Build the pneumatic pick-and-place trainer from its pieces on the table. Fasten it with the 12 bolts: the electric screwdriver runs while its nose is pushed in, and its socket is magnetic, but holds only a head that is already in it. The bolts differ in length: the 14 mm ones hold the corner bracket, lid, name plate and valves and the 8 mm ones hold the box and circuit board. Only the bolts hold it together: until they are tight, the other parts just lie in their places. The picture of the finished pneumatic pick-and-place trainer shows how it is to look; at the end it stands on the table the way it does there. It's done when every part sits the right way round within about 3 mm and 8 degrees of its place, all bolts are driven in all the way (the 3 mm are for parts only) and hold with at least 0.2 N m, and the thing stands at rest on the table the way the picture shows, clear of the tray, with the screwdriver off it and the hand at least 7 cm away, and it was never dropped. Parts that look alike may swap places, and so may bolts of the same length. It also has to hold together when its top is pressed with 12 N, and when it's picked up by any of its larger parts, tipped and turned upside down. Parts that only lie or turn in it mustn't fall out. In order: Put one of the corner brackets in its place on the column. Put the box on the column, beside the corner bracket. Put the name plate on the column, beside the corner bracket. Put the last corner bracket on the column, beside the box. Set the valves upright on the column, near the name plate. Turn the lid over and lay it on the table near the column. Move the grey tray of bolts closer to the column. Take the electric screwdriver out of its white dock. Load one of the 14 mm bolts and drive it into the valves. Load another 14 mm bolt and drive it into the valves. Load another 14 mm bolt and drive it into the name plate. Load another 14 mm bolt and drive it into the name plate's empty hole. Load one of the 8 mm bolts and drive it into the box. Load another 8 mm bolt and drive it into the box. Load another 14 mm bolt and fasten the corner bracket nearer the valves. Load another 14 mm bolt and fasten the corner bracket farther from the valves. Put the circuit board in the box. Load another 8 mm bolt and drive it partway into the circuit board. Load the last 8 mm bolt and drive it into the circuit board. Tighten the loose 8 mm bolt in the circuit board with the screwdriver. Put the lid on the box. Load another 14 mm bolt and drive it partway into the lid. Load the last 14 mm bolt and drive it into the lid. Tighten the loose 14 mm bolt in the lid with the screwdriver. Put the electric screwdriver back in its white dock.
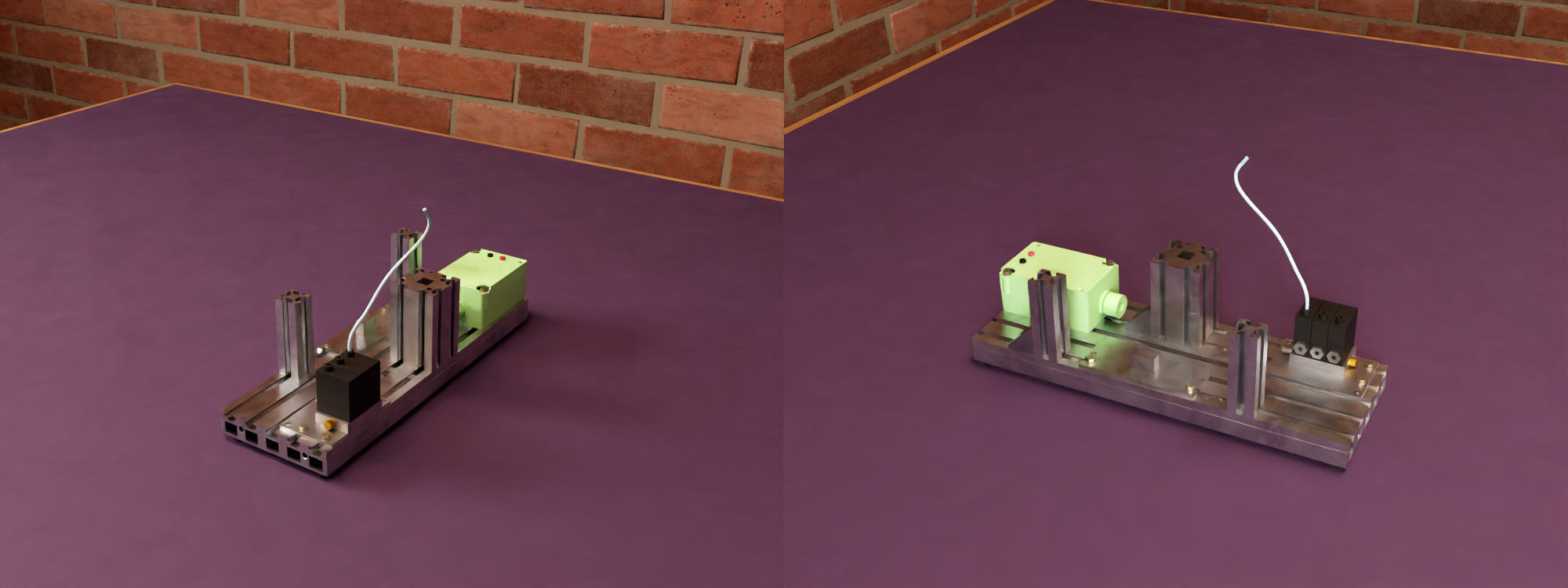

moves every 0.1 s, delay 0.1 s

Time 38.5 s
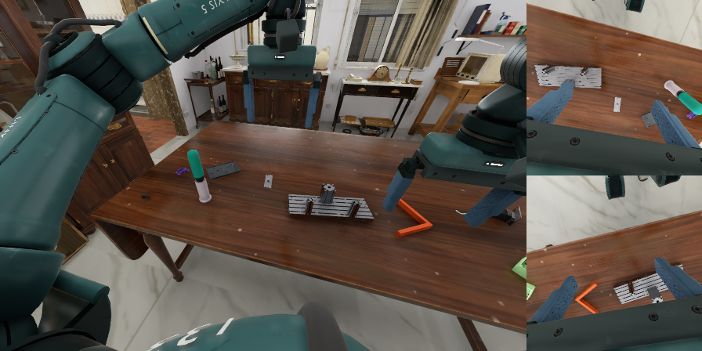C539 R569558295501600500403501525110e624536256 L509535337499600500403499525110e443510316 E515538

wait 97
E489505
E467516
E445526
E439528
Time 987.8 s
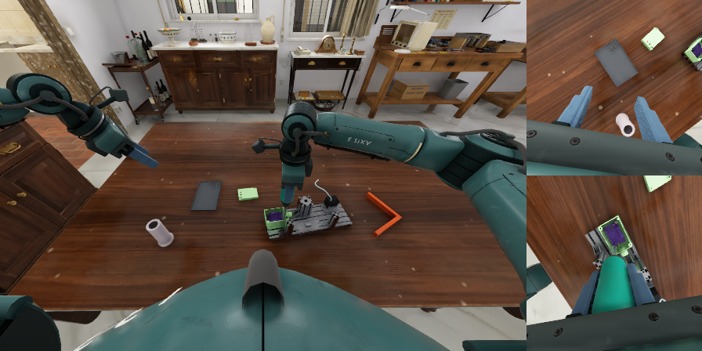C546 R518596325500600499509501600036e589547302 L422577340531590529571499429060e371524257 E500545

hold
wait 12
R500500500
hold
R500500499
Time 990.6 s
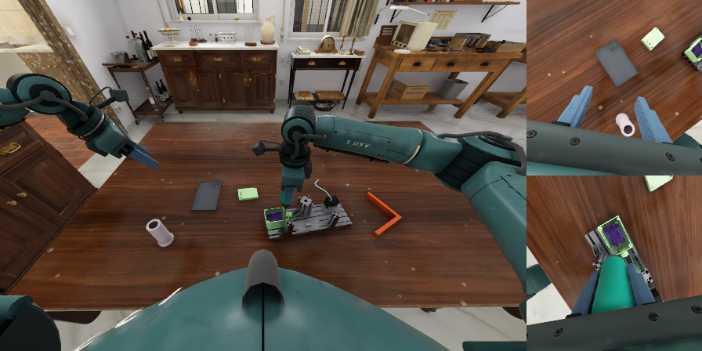C546 R518598325500600499509501600036e589548302 L423577340531590530571499429060e371524257 E500545

hold
hold
R500501500
hold
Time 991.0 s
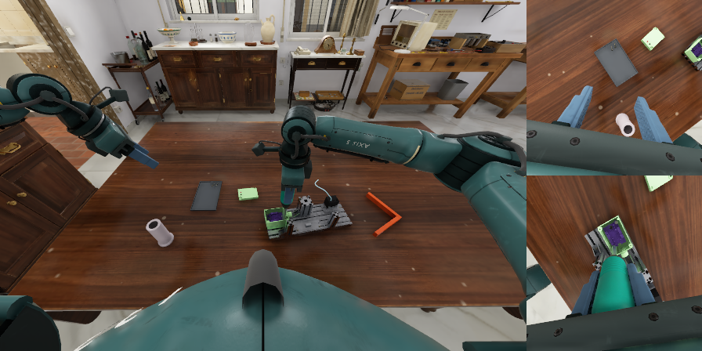C546 R518598325500600499509501600036e589548302 L422577340531590529571499429060e371524257 E500545

hold
hold
hold
hold
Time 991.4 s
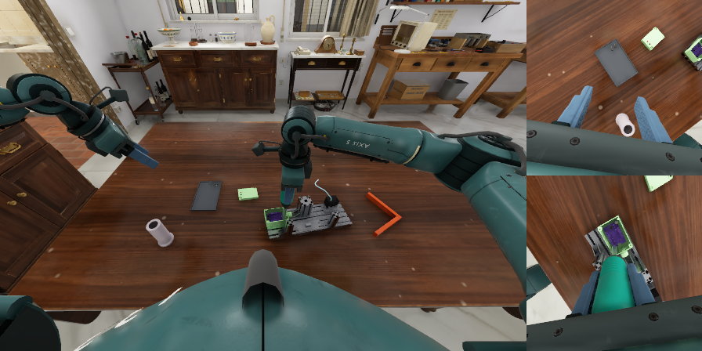C546 R518598325500600499509501600036e589548302 L422577340531590529571499429060e371524257 E500545

hold
R500503500
R500504500
R500505500
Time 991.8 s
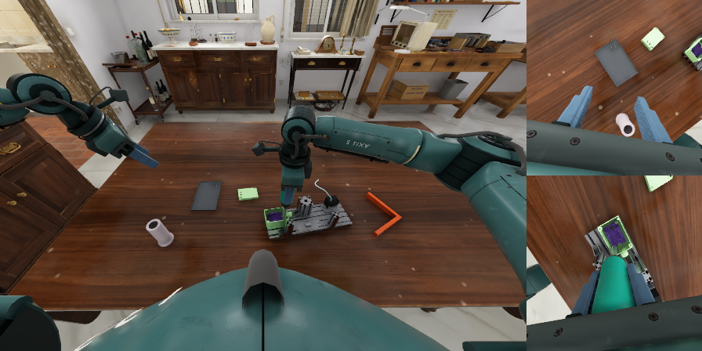C546 R518598325500600499509501600036e589548302 L422577340531590530571499429060e371524257 E500545

hold
R500505500
hold
R500505500
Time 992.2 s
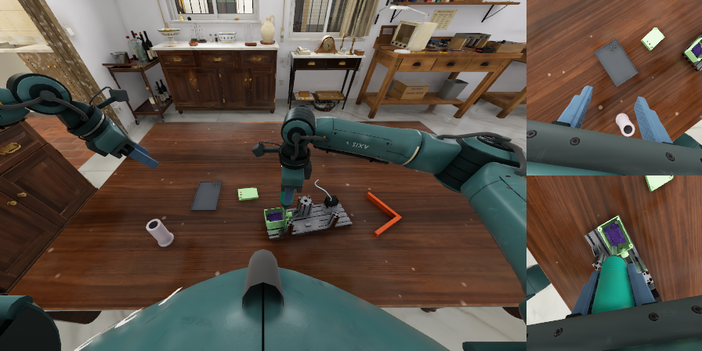C546 R518599325500600499509501600036e589548302 L423577340531590530571499429060e371524257 E500545

R500505500
hold
R500505500
hold
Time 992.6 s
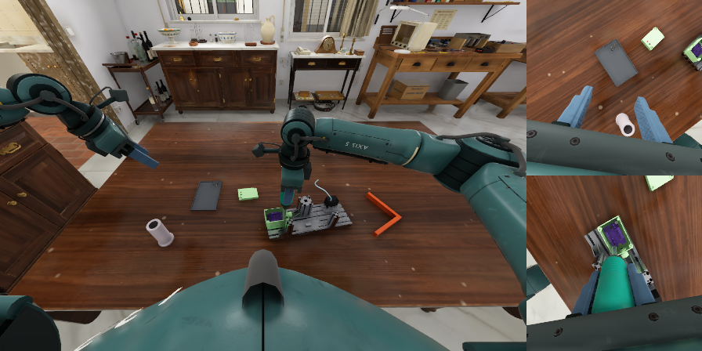C546 R517599325500600499509501600036e589548302 L423577340531590530571499429060e371524257 E500545

R500506500
hold
hold
hold
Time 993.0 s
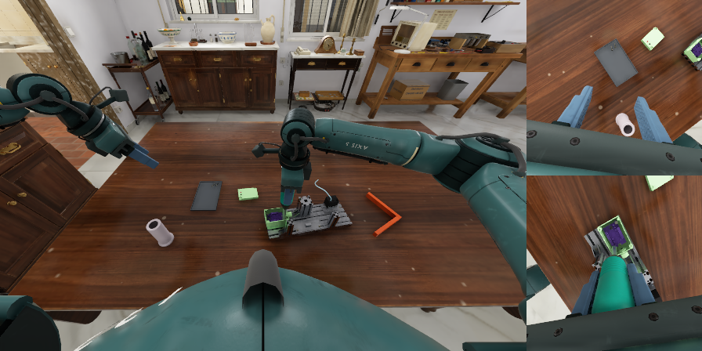C546 R517599325500600499509501600036e589549302 L423577340531590530571499429060e371524257 E500545

hold
R500506500500500501500
hold
hold
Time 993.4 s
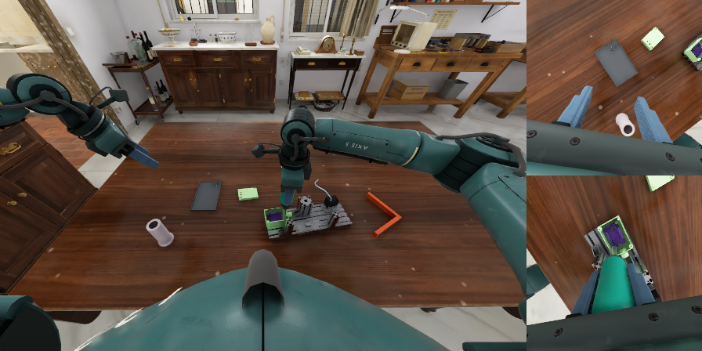C546 R518599325500600499509501600036e589549302 L423577340531590530571499429060e371524257 E500545

hold
R500505500
hold
hold
R499506500
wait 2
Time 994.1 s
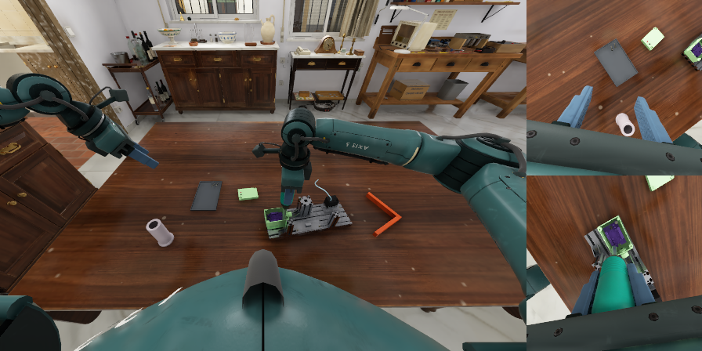C546 R517599325500600499509501600036e589549302 L422577340531590530571499429060e371524257 E500545

R500506500
hold
Re500511498
hold
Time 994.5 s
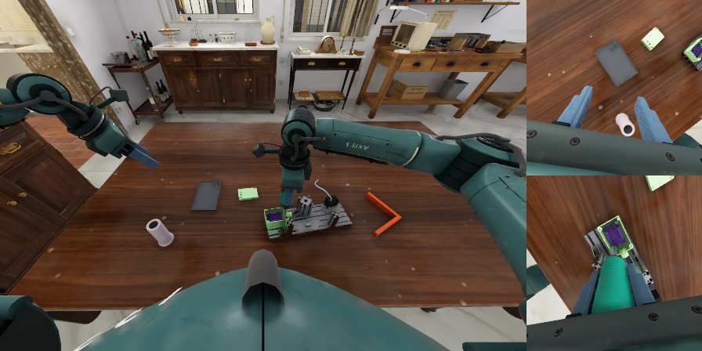C546 R518599325500600499509501600036e589550302 L423577340531590530571499429060e371524257 E500545

hold
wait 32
L501501501
R500505500 L505504502499501501500
R500503500 L510508503499503502504
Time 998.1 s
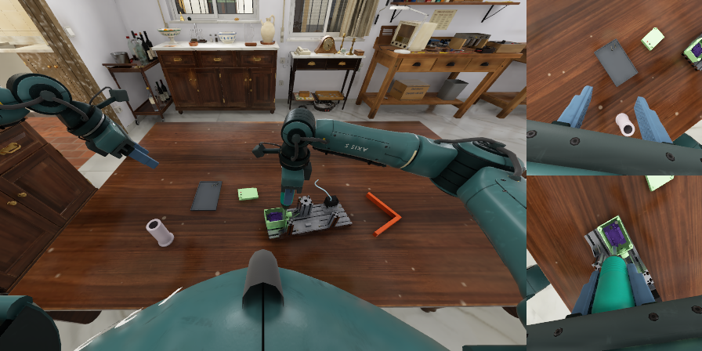C546 R518599325500600499509501600036e589551302 L423577340531590529571499429060e372524258 E500545

R500500500 L519515506498505504500
R500496500 L528522509497508506500
R500491500 L536528511496510508500
R500485500 L541531511496511508500
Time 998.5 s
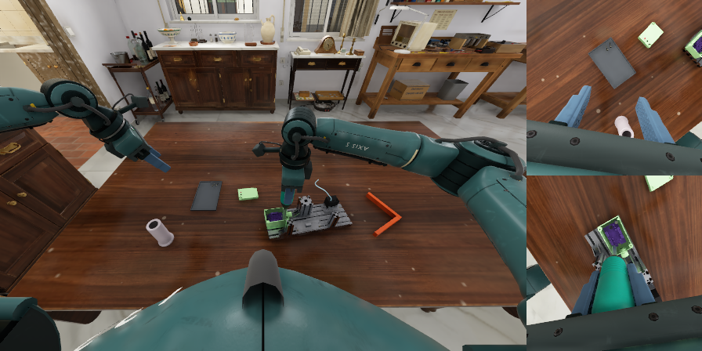C546 R518598325499600499509501600036e589550302 L432584343527593523564501423064e378521270 E500545

R502476501 L542530511496511508500e535494546
R505474502500501500500 L541531511496511509500
R515474505500502500500 L542532511496511509500
R524476507500503500500 L542533511496511508505
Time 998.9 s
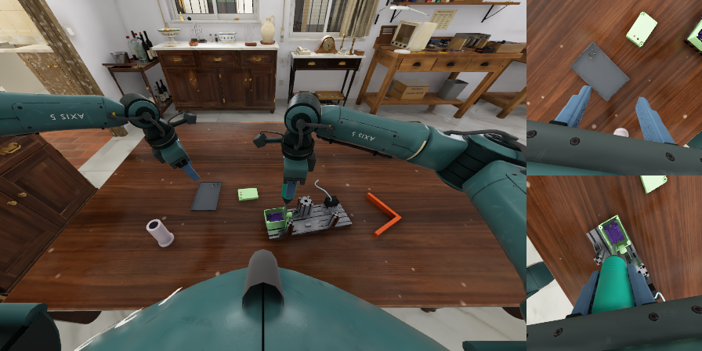C546 R519590325499600499510501599036e591545302 L449598348518598513551503414064e395521290 E500545

R534477509500504500500 L541531511496511508500
R540478511500505500500 L541531512496511509500
R543479512500505500500e528485483 L541531512496511509497
R543480512500505500500e526481482 L541531511496511508500
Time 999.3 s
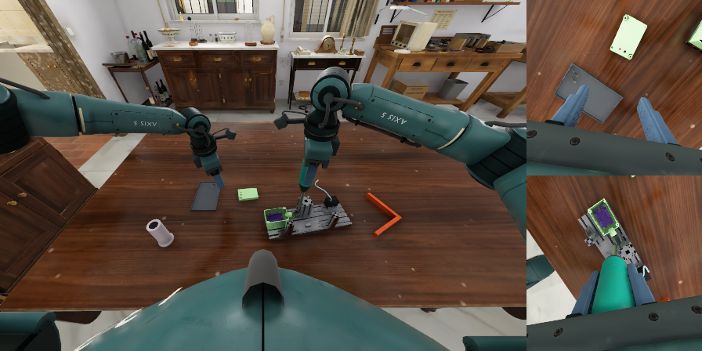C546 R532581329499600499515501599036e599542298 L465609352508599506538502407069e410526301 E500545

R542479512500505500500 L538531511497510508500
R543480513500505500500 L534531510497509507500
R543485513500506500500 L525530508498507505500
R543489513500506500500 L516526506499505504500
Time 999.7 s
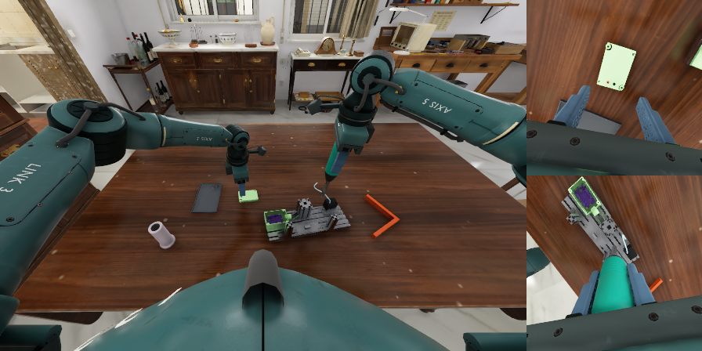C546 R552575335498600499523501597036e611538289 L482627357496600498522499402066e439542309 E500545

R536499510500506499500 L507519503500503502500
R529506508500506499500 L502513501500501501500
R518510505500505500500 L499506501
R510509502501504500500
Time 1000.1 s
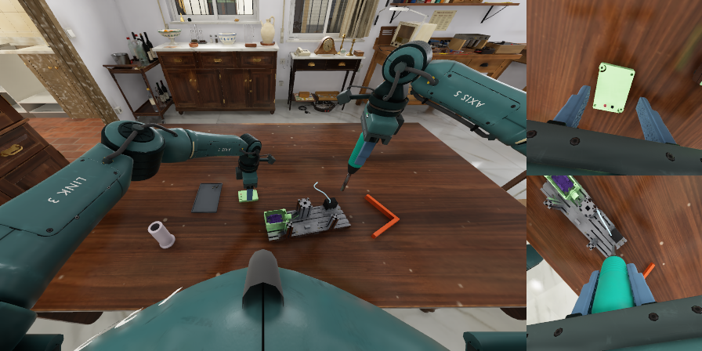C546 R565575339499600499531501595036e615539285 L485634358493600498518499402066e444546309 E500545

R504505500
R500501500
hold
hold
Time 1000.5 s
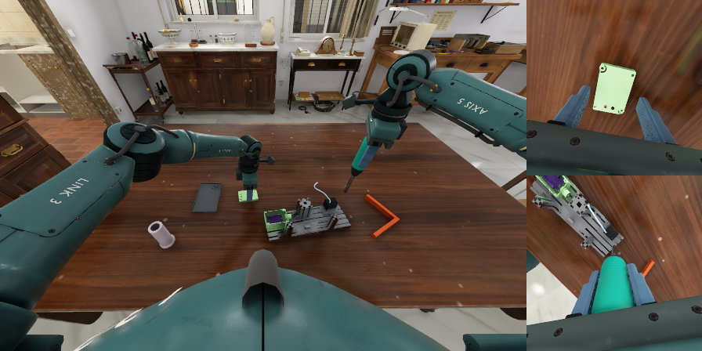C546 R568578339499600500534500594036e616540283 L485634358493600498519499402066e444547309 E500545

L500500500
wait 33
L500501500500500500497
L499503500500500500507
L499507500500500500505
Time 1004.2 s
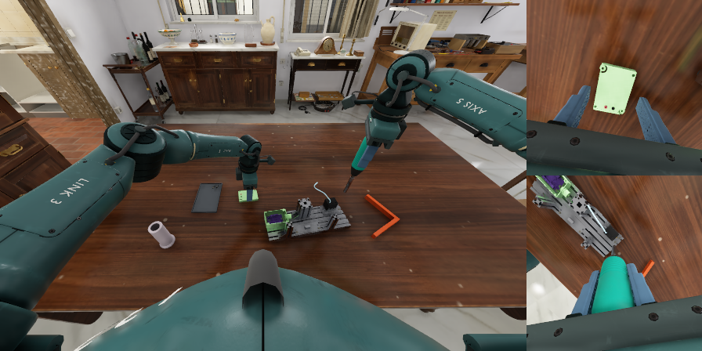C546 R568578339499600500534500594036e616540283 L485635358493600498519499402063e444547309 E500545

L499510501
L500511501
L499510501
L499508499
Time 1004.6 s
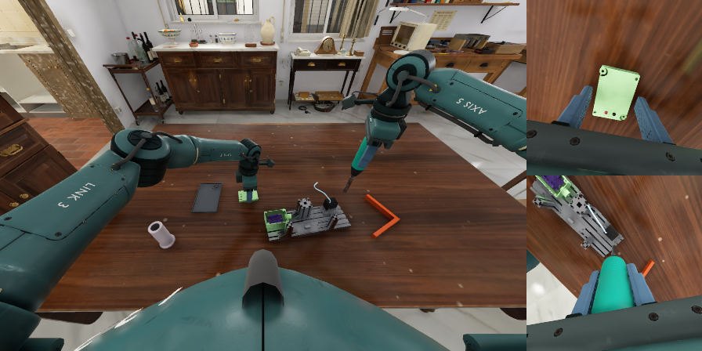C546 R568578339499600500534500594036e616540283 L485639359493600498519499402061e446551308 E500545

L499505500
L500502500
hold
hold
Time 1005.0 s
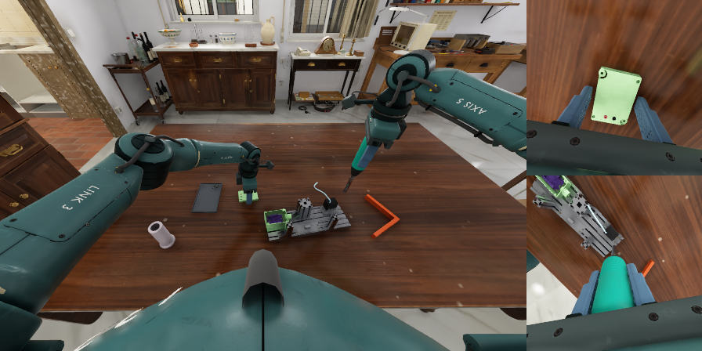C546 R568578339499600500534500594036e616540283 L485641359493600498519499402061e446551308 E500545

L500500500500501500460
L500500500500501500460
L500500500500500500460
L500500500500499500460
L500500500500500500490
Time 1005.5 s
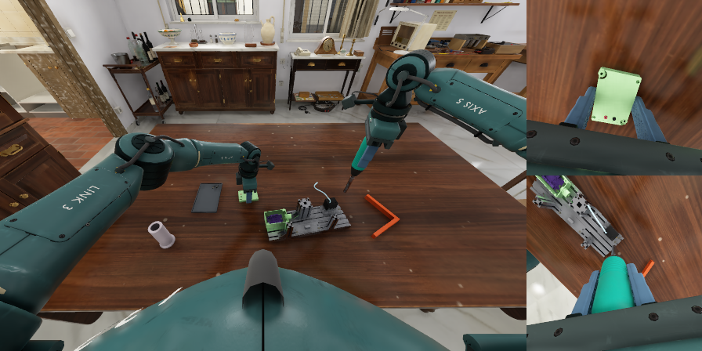C546 R568578339499600500534500594036e616540283 L485641359493600498518499402050e446552308 E500545

L500500500500500500490
L500500500500500500490
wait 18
L500498499
L500495499
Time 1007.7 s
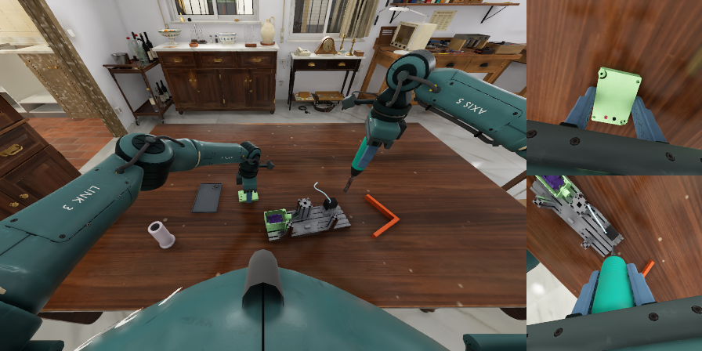C546 R568578339499600500534500594036e616540283 L485641358493600498518499402050e446551308 E500545

L500489500
L500483500
L503479497
L507476492500500499500
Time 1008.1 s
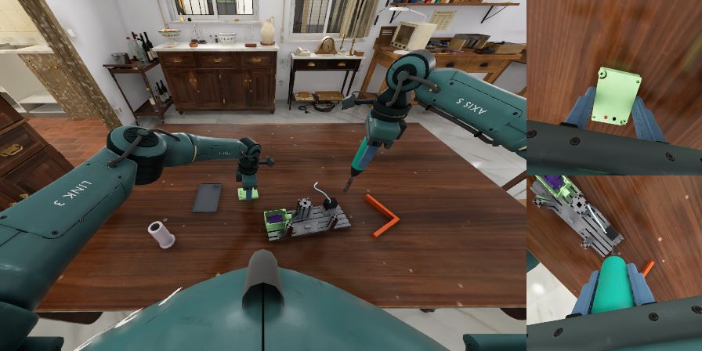C546 R568578339499600500534500594036e616540283 L485634358493600498518499402050e444547309 E500545

L513475484
L519475476500501498500
L527477468500501498500
L531477464500501497500
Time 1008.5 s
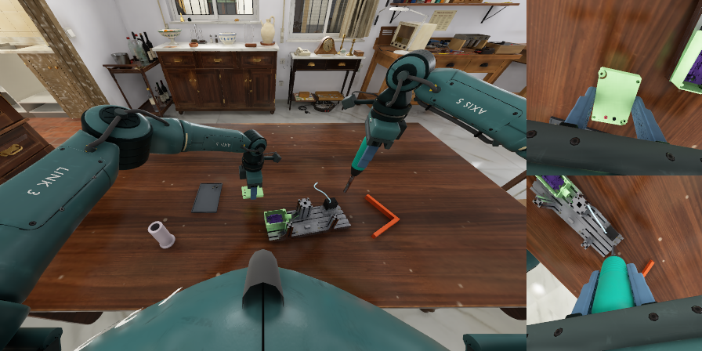C546 R568578339499600500534501594036e616540283 L491625351495600499517500402050e441540309 E500545

L534478461500501497500
L534477461500501497500
L530484465e512484499
L525493471500501498500
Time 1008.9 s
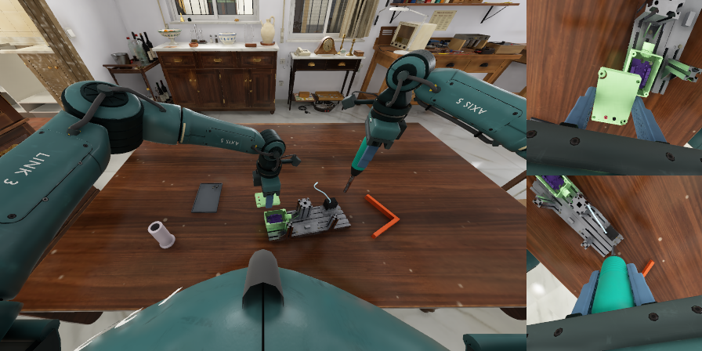C546 R568578339499600500534501594036e616540283 L507616333499600500516500401050e443530309 E500545

L517505481
L509516489
L504520496499500499500
L501520499
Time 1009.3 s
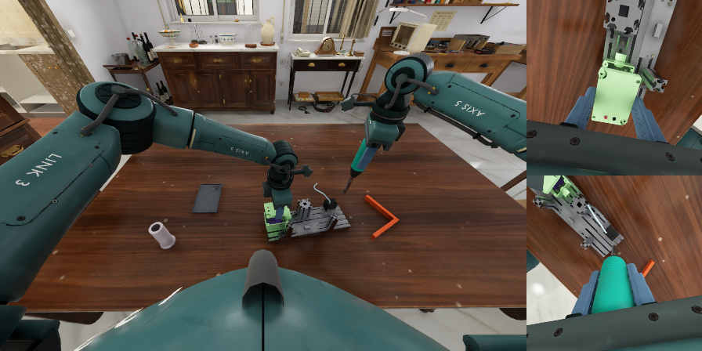C546 R568579339499600500534501594036e616540283 L512621328501600499515499401050e447533309 E500545

L500516500
L500511500
L500506500
hold
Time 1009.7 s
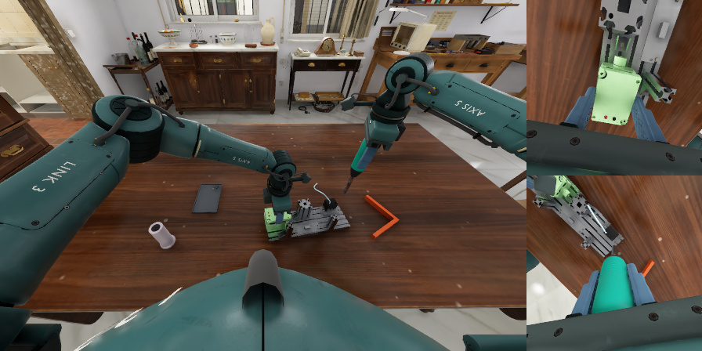C546 R568579339499600500534500594036e616540283 L512626328501600499515499401050e448536309 E500545

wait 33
L500500500
L500501500
L500503500
L499505500
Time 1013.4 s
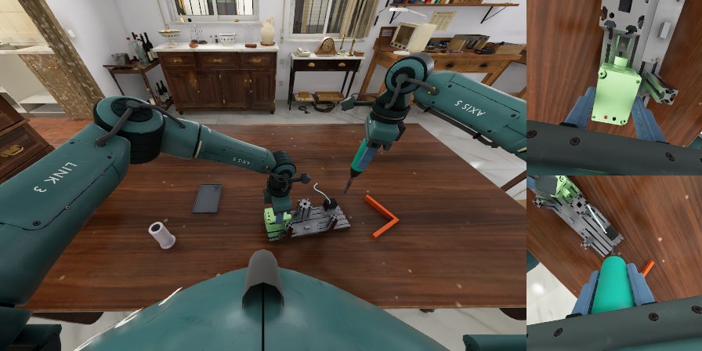C546 R568579339499600500534500594036e616540283 L512627328501600499515499401050e448537309 E500545

L499506500501500501500
L499505500
L500505500
L500504500
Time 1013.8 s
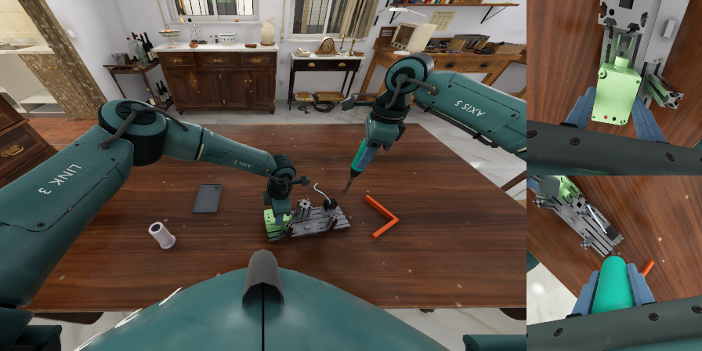C546 R568579339499600500534500594036e616540283 L511629328500600500515500401050e449538309 E500545

hold
L500501500
L500501500
L500501500
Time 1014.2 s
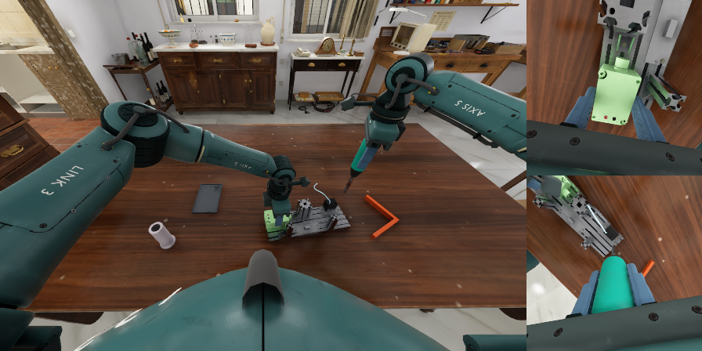C546 R568579339499600500534500594036e616540283 L511630328500600500515500401050e449538309 E500545

hold
hold
L500502500500500500500
hold
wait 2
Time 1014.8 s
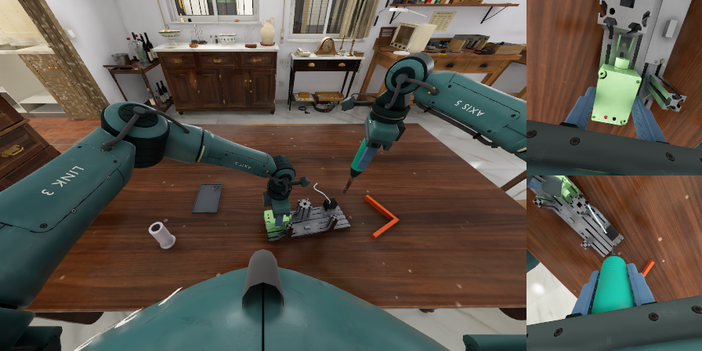C546 R568579339499600500534500594036e616540283 L511630328500600499515499401050e449539309 E500545

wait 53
L499502500500500500514
L499502500500500500510
hold
hold
L500499500
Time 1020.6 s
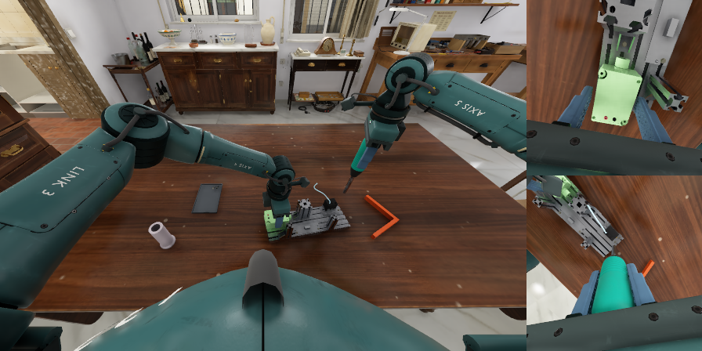C546 R568579339499600500534501594036e616540283 L511631328500600499515499401060e449539309 E500545

L501498500
L501497500
L500492500
L500487499
